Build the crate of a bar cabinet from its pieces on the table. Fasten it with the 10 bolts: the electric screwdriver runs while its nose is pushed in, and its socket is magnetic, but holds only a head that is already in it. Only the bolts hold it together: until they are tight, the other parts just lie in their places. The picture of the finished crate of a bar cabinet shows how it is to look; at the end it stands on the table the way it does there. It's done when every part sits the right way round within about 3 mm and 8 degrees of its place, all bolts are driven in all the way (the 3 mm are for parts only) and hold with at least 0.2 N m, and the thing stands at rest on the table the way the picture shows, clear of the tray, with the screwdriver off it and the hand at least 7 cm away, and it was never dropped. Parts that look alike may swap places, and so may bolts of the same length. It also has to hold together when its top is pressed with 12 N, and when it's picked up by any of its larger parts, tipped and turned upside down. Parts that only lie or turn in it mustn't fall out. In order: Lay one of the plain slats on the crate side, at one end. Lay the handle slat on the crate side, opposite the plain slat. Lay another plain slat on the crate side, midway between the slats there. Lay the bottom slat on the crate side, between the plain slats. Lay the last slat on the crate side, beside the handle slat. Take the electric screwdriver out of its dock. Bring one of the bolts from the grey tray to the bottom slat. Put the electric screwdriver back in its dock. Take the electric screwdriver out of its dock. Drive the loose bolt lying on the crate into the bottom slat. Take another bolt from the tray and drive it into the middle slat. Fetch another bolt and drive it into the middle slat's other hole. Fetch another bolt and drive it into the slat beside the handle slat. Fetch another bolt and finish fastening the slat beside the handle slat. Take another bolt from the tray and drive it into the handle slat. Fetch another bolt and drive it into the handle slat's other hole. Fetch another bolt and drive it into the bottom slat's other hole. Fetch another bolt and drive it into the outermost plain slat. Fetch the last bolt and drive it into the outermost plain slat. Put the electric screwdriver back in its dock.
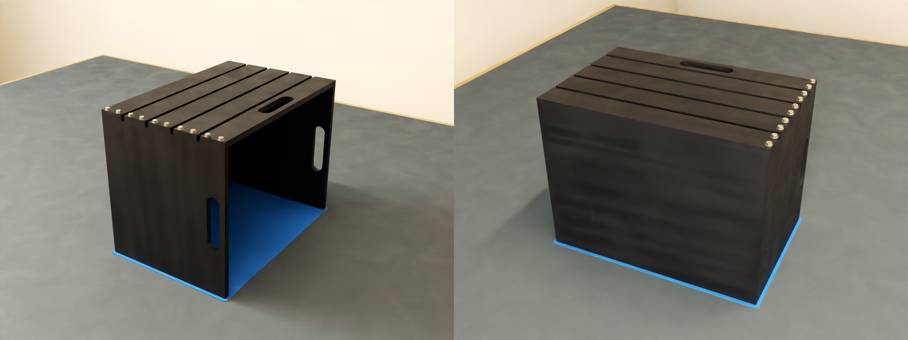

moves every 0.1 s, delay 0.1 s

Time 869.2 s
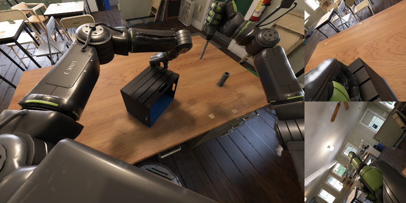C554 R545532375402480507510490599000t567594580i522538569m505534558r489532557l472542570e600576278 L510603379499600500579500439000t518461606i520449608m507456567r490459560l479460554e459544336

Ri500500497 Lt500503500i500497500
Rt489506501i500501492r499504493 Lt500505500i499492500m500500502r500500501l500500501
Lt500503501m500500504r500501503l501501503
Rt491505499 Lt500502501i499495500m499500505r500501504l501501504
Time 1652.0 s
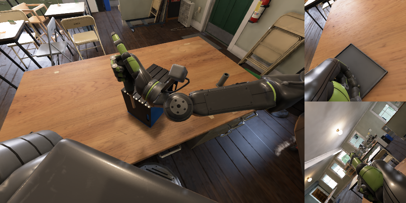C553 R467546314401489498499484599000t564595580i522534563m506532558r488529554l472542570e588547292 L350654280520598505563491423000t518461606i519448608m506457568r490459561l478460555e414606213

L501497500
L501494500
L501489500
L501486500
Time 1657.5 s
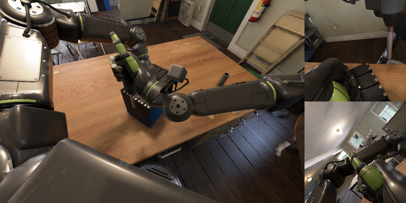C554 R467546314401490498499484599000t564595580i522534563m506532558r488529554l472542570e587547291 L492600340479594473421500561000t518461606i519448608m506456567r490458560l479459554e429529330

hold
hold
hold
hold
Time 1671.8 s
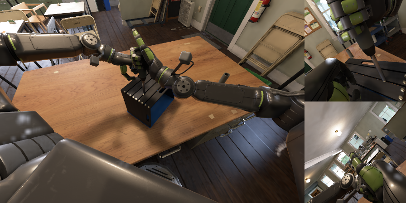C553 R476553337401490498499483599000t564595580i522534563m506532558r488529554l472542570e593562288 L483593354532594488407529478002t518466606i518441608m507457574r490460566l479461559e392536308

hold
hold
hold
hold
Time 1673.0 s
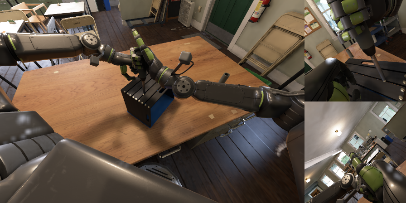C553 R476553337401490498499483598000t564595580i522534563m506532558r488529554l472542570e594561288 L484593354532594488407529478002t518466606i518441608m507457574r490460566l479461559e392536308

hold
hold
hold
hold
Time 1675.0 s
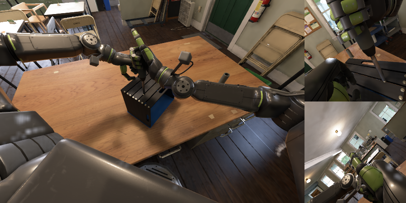C554 R476553337401489498499483599000t564595580i522534563m506532558r488529554l472542570e593562288 L483593354532594488407529478002t518466606i518441608m507457574r490460566l479461559e392536308

hold
hold
hold
hold
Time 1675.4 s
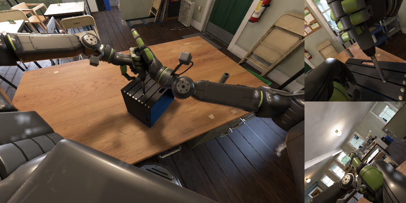C553 R476553337401490498499483598000t564595580i522534563m506532558r488529554l472542570e593562288 L483593354532594488407529478002t518466606i518441608m507457574r490460566l479461559e392536308

hold
hold
hold
hold
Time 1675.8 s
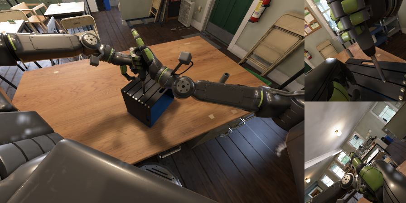C553 R476553337401490498499483598000t564595580i522534563m506532558r488529554l472542570e593561288 L483593354532594488407529478002t518466606i518441608m507457574r490460566l479461559e392536308

hold
hold
hold
hold
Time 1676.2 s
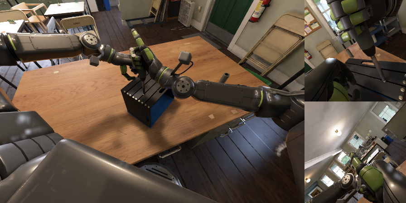C553 R476553337401490498499483598000t564595580i522534563m506532558r488529554l472542570e593561288 L483593354532594488407529478002t518466606i518441608m507457574r490460566l479461559e392536308

hold
hold
hold
hold
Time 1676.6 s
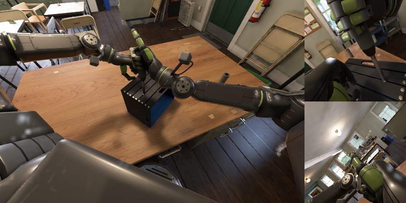C553 R476553337401490498499483598000t564595580i522534563m506532558r488529554l472542570e593561288 L484593354532594488407529478002t518466606i518441608m507457574r490460566l479461559e392536308

hold
hold
hold
hold
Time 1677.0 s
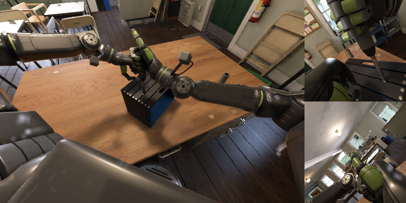C553 R476553337401490498499483598000t564595580i522534563m506532558r488529554l472542570e593561288 L484593354532594488407529478002t518466606i518441608m507457574r490460566l479461559e392536308

hold
hold
hold
hold
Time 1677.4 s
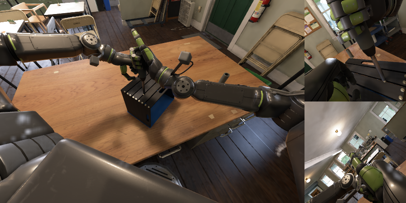C553 R476553337401490498499483598000t564595580i522534563m506532558r488529554l472542570e593561288 L483593354532594488407529478002t518466606i518441608m507457574r490460566l479461559e392536308

hold
hold
hold
hold
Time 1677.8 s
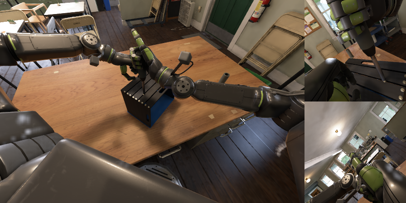C553 R476553337401490498499483598000t564595580i522534563m506532558r488529554l472542570e593561288 L483593354532594488407529478002t518466606i518441608m507457574r490460566l479461559e392536308

R501501499
R502502498
R502503498500500501500
R502504498
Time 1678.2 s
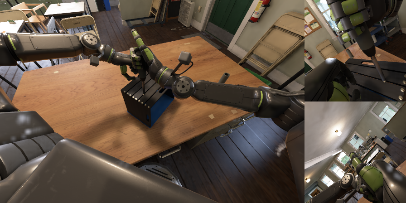C553 R476553337401490498499483598000t564595580i522534563m506532558r488529554l472542570e593562288 L483593354532594488407529478002t518466606i518441608m507457574r490460566l479461559e392536308

hold
hold
hold
hold
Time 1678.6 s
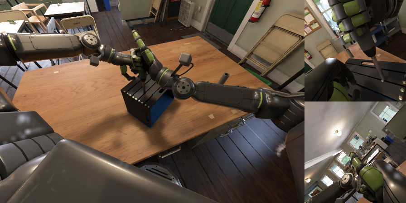C553 R476554337401490498499482598000t564595580i522534563m506532558r489529554l472542570e593563288 L483593354532594488407529478002t518466606i518441608m507457574r490460566l479461559e392536308

hold
hold
hold
R501501499
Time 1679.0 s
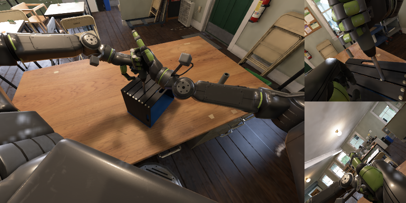C553 R476554337401490497499482598000t564595580i522534563m506532558r489529554l472542570e594563288 L483593354532594488407529478002t518466606i518441608m507457574r490460566l479461559e392536308

R500498499
R500497499
R500497498
hold
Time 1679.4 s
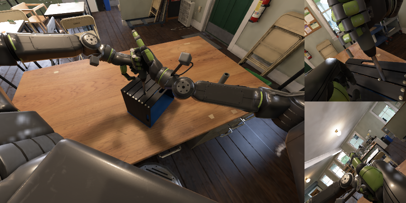C553 R476554337401490498499483599000t564595580i522534563m506532558r489529554l472541570e593562288 L483593354532594488407529478002t518466606i518441608m507457574r490460566l479461559e392536308

R501497498501500500500
hold
hold
hold
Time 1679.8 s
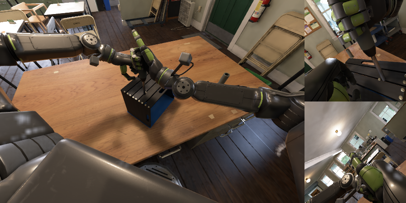C554 R476553337401490498499483598000t564595580i522534563m506532558r488529554l472541570e594562287 L483593354532594488407529478002t518466606i518441608m507457574r490460566l479461559e392536308

hold
R500499499500500500500
hold
hold
R501498498
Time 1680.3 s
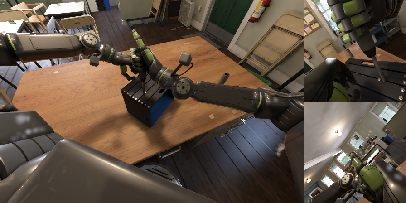C554 R476554337401489497499483598000t564595580i522534563m506532558r488529554l472541570e593563287 L483593354532594488407529478002t518466606i518441608m507457574r490460566l479461559e392536308

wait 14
R500496498 L497498499500499500500
R500493498 L492498500499497500500
R498489499 L482499501499494499500
R493485500 L471500502498490499500
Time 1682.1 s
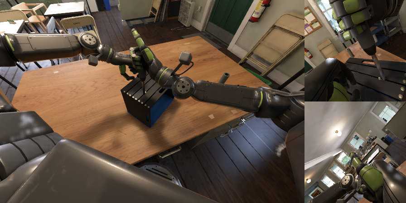C554 R476552337401489498499483598000t564595580i522534563m506532558r488529554l472541570e593562287 L482593354532594488407529476002t518466606i518441608m507457574r490460566l479461559e391536307

R483484502500499499500 L463500503498487499500
R470487505 L460501503497486499500
R461492508500500498500 L460502503497487499500
R459496510 L461502504497487500500
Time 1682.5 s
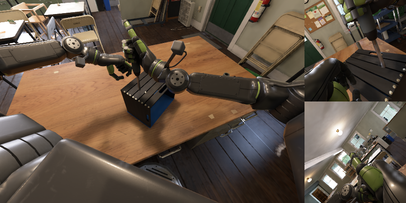C553 R469547339401489496498483598000t564595580i522534563m506532558r488529554l472541570e587556292 L467594356536593491414529459002t518466606i518441608m507457574r490460566l479461559e382545295

R463499509 L468501503498489500500
R470503506500500499500 L478499502499493500500
R479504504 L489499500499496501500
R488504502 L497498499
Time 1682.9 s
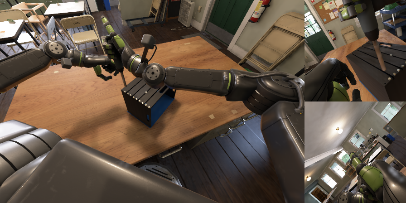C554 R453547343400491496498483598000t564595580i522534563m506532558r488529554l472541570e572554297 L454595358538592494421529445002t518466606i518441608m507457574r490460566l479461559e378558285

R495502500
hold
hold
R500499498500500499500
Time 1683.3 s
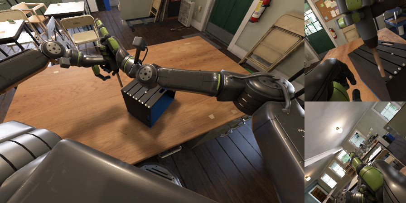C554 R449549344400491496498483598000t564595580i522534563m506532558r488529554l472541570e568556297 L453595358537593494422528444002t518466606i518441608m507457574r490460566l479461559e377558285

hold
hold
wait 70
R502498498 L501499498500500499500
R508497497 L507499496496498497500
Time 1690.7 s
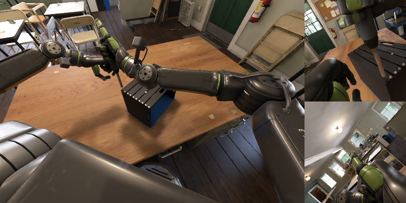C554 R449549344400491496498483599000t564595580i522534563m506532558r488529554l472541570e568555297 L453595358537593494422528444002t518466606i518441608m507457574r490460566l479461559e377558285

R516497495 L516499492491496493500
R528496492500500500500 L527500487485493489500
R537495490 L532500483481491486500
R542494489500499501500 L529500485483492487500
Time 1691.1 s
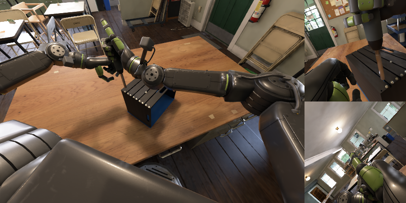C554 R455548342400491497498483599000t564595580i522534563m506532558r488529554l472541570e575555296 L459595355547587485428527436002t518466606i518441608m507457574r490460566l479461559e378557286

R540495489 L520501489489494491500
R532500491 L510501493494497495500
R524504493t496503499
R515505494500499500500t493504499 L500498499
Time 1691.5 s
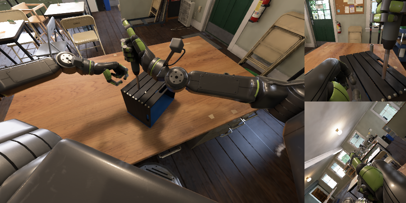C553 R471547338401490496498483599000t564595580i522534563m506532558r488529554l472541570e589556290 L468595350560576474438524425002t518466606i518441608m507457574r490460566l479461559e378556287

R509503496e507506496 L500498499
R505501498t498501499 Le500500500
R502500498t502499500
Rt505497501
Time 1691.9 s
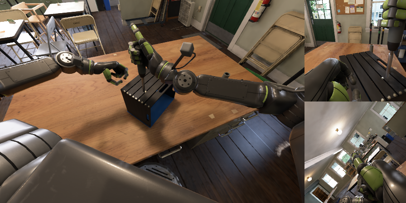C554 R476549337401490496497484599000t559598579i522534563m506532558r488529554l472541570e594559288 L468595350560575474438524425002t518466606i518441608m507457574r490460566l479461559e378556287

hold
hold
Rt501500500
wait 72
R502497500
R504495502500500500500
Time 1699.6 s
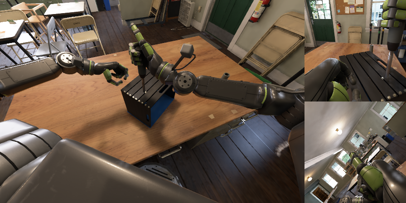C553 R476549337401490495497484599000t565596580i522534563m506532558r488529554l472541570e594559288 L468595350560575474438524425002t518466606i518441608m507457574r490460566l479461559e378555287

R505494503
R506497504
R505499503501499500500
R503502502
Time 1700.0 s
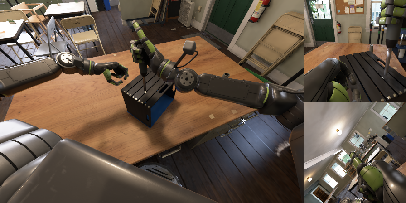C553 R477548339401489495497484599000t565596580i522534563m506532558r488529554l472541570e594560287 L468595350560575474438524425002t518466606i518441608m507457574r490460566l479461559e378555287

R502502500500500500500
hold
hold
R500499498
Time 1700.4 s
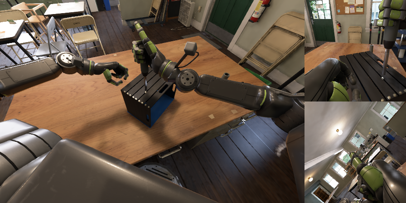C553 R478549340401489495497484599000t565596580i522534563m506532558r488529554l472541570e594563287 L468595350560575474438524425002t518466606i518441608m507457574r490460566l479461559e378555287

hold
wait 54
R501499499
R502501499
R502503499
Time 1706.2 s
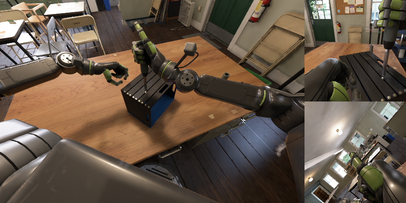C553 R478550340401489495497484599000t565596580i522534563m506532558r488529554l472541570e594563287 L468595350560575474438524425002t518466606i518441608m507457574r490460566l479461559e378555287

R502505499
R502504499
R502503499
R501502499
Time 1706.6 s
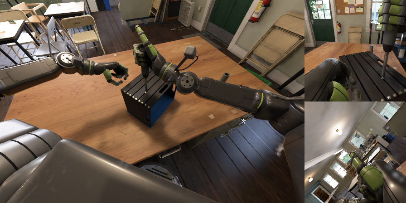C553 R479552340401488495497483599000t565596580i522534563m506532558r488529554l472541570e594566286 L468595350560575474438524425002t518466606i518441608m507457574r490460566l479461559e378555287

R501501498
hold
hold
R500499499
